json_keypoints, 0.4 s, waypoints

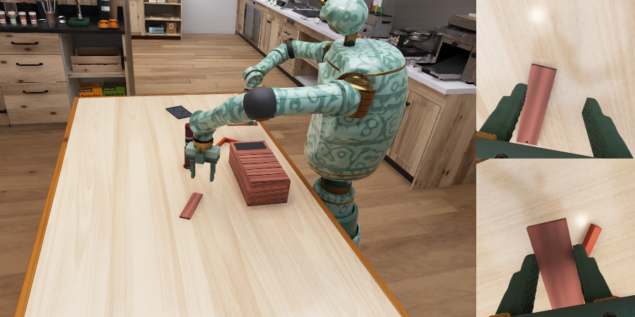R 398 -250 863, -3 9 -100, -28 95 9, 37. L 520 238 852, -1 0 -100, -100 8 1, 59. Base. Camera 312 1309 1575, 7 -86 -51, -99 -12 7
{"right": {"points": [402.0, -260.2, 982.9, 406.5, -276.8, 860.7, 390.4, -222.6, 866.0]}, "left": {"points": [520.8, 238.7, 971.5, 480.4, 241.4, 851.9, 558.8, 235.1, 851.1]}, "base": [0.0, 0.0, 0.000]}

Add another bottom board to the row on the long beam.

{"right": {"points": [364.3, -118.2, 1010.1, 369.4, -132.0, 888.0, 350.4, -81.9, 893.4]}, "left": {"points": [540.3, 259.1, 956.0, 499.5, 262.9, 836.0, 581.4, 255.6, 836.1]}}
